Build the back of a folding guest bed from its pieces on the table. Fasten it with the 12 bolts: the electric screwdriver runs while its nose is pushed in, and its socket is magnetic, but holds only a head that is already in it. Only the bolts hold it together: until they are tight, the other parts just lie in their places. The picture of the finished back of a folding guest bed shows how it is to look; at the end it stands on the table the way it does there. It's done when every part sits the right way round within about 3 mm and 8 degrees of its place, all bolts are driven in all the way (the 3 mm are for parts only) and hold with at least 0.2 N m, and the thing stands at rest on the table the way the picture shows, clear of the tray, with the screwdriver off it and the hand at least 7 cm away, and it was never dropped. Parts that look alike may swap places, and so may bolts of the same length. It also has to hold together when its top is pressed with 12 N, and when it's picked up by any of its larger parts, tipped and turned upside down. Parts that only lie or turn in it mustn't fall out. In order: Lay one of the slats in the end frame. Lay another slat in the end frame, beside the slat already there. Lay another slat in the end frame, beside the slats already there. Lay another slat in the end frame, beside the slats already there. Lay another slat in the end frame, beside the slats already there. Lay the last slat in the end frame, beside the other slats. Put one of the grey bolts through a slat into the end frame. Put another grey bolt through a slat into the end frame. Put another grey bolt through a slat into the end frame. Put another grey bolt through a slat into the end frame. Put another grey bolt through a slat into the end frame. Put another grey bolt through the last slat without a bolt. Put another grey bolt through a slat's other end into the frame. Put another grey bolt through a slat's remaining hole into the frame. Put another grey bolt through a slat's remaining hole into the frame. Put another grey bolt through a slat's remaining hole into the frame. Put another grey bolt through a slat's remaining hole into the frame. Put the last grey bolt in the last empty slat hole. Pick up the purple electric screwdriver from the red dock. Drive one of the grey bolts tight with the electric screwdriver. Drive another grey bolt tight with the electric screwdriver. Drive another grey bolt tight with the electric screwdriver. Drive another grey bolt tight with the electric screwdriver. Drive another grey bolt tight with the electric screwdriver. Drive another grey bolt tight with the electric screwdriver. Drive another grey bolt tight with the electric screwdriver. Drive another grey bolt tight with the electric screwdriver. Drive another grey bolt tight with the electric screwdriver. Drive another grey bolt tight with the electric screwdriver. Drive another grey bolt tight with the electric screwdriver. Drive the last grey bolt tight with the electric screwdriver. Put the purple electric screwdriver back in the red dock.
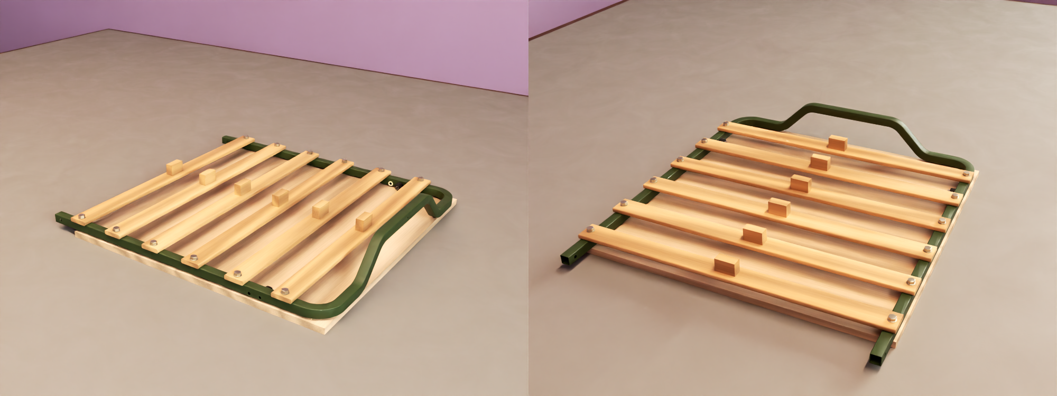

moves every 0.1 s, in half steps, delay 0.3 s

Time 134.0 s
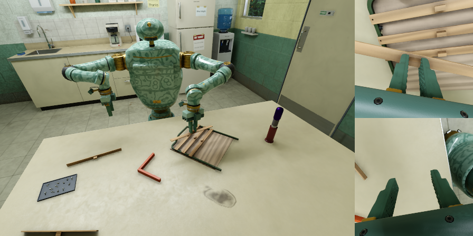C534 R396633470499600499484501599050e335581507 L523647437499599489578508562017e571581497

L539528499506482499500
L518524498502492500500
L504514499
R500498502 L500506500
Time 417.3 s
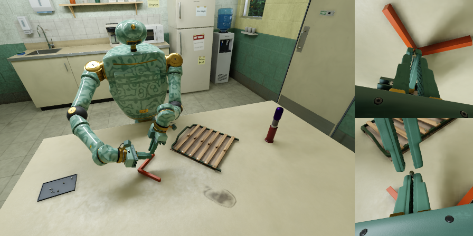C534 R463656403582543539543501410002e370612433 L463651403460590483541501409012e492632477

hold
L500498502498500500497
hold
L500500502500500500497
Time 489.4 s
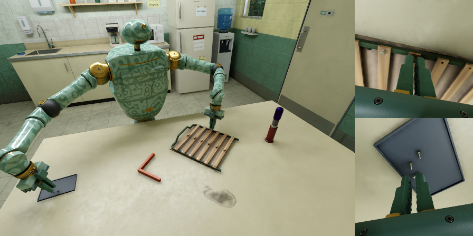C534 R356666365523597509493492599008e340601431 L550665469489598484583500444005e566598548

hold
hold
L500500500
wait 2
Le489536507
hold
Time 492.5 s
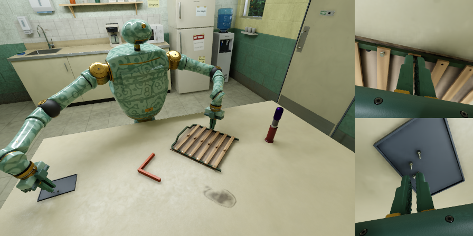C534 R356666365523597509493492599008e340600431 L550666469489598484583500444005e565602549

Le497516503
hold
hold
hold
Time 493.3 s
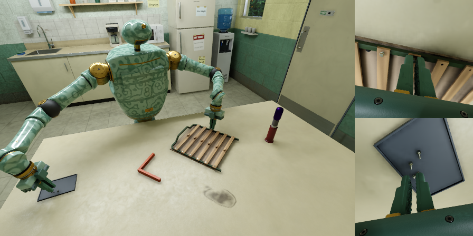C534 R356666365523597509493492599008e340601431 L550666469489598484583500444005e564604549

hold
L497502503
hold
hold
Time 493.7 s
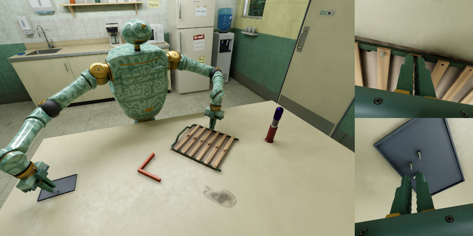C534 R356666365523597509493492599008e340601431 L550666469490598484583500444005e564604549

hold
hold
hold
hold
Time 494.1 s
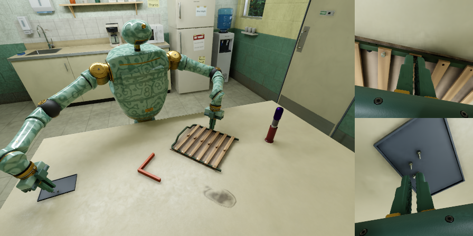C534 R356666365523597509493492599008e340601431 L550666469490598484583499444005e564604550

hold
hold
hold
hold
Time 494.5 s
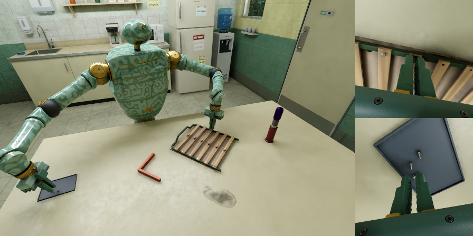C534 R356666365523597509493492599008e340601431 L550666469490598484583499444005e564604550

hold
hold
L498500500
L500500500
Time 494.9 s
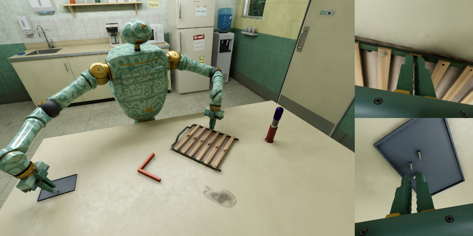C534 R356666365523597509493492599008e340601431 L550666469490598484583499444005e564604550

L502502500
hold
L500500500
hold
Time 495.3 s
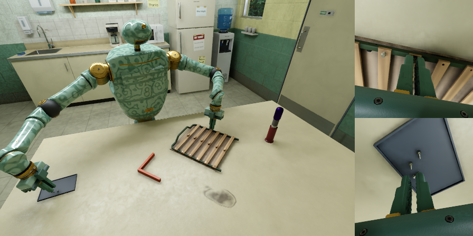C534 R356666365523597509493492599008e340601431 L550666469489598484583500444005e564604549

hold
hold
hold
hold
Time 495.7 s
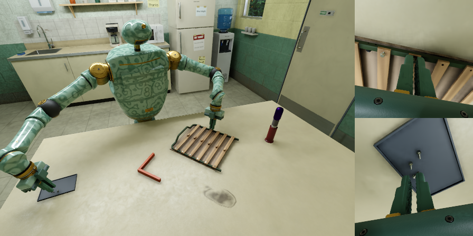C534 R356666365523597509493492599008e340601431 L550666469489598484583500444005e564604549

hold
hold
hold
hold
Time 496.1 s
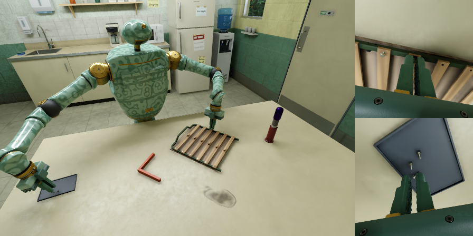C534 R356666365523597509493492599008e340601431 L550666469489598484583500444005e564604549

L498500500
hold
L496502499
hold
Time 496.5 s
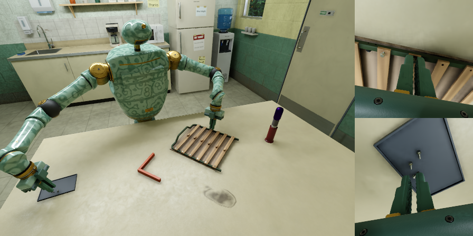C534 R356666365523597509493492599008e340601431 L550666469489598484583500444005e564604549

hold
L496500499
hold
hold
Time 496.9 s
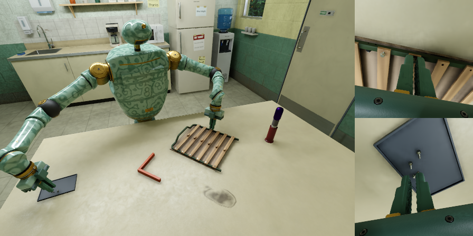C534 R356666365523597509493492599008e340601431 L550666469490598484583499444005e564604549

hold
hold
Le496510499
hold
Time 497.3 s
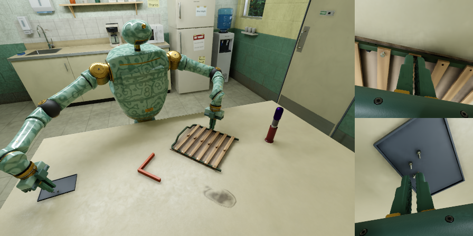C534 R357666365523597509493492599008e340601431 L550666469490598484583500444005e564604549

hold
hold
hold
hold
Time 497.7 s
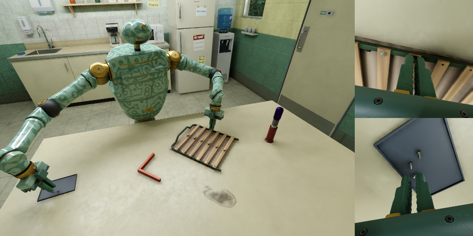C534 R356666365523597509493492599008e340601431 L550666469490598484583500444005e564605549

hold
hold
hold
hold
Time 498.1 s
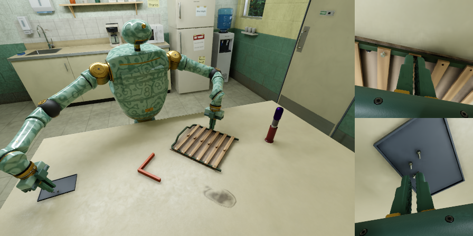C534 R356666365523597509493492599008e340601431 L550666469490598484583500444005e564605549

hold
hold
hold
hold
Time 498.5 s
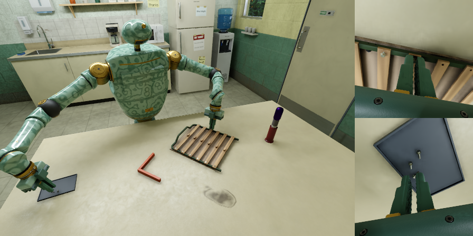C534 R356666365523597509493492599008e340601431 L550666469490598484583500444005e564605549

hold
hold
hold
hold
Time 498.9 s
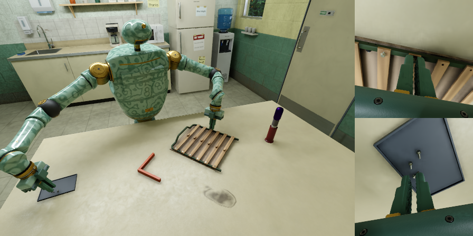C534 R356666365523597509493492599008e340601431 L550666469490598484583500444005e564605549

hold
hold
hold
hold
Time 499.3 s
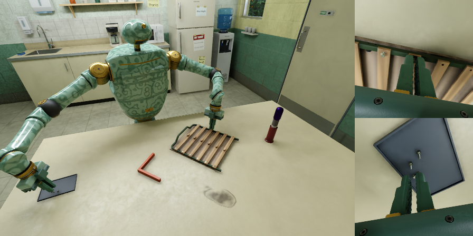C534 R356666365523597509493492599008e340601431 L550666469490598484583500444005e564605549

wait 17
L498500498500500502508
hold
L500500498498500500514
L500500500498500500510
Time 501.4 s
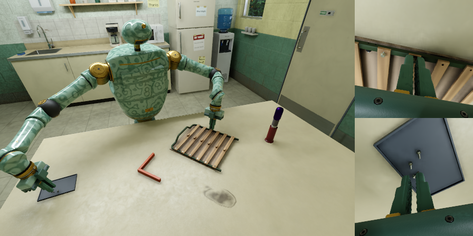C534 R356666365523597509493492599008e340601431 L550666469489598485583500444005e564605549

hold
hold
hold
R498506500501506496500 L500496500
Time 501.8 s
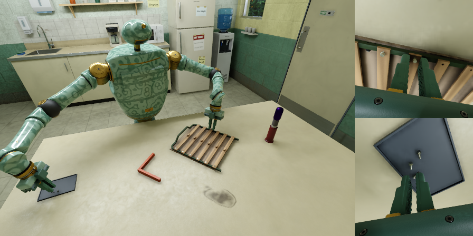C534 R356666365523597509493492599008e340601431 L550666469489598484583500444015e564606549

R498514500502514489500 L500490500
R498518500499516488500 L500472500
R498518500500512490500 L498454500
R498514500501508494500 L498452500
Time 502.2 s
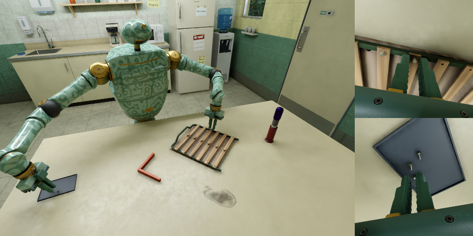C534 R356668365527596508498492600008e341602431 L550665469489598484583500444015e564605549

R500510500 L500462500
R502504500 L500476500
hold
R500500500
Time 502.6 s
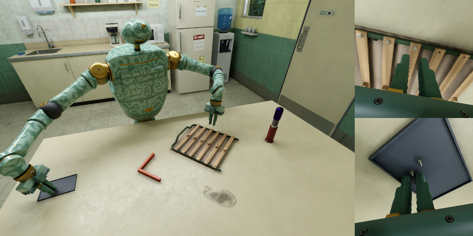C534 R356671365532594507504492600008e341604432 L550656469489598484583500444015e565601549

hold
hold
R500498500498500500497
hold
hold
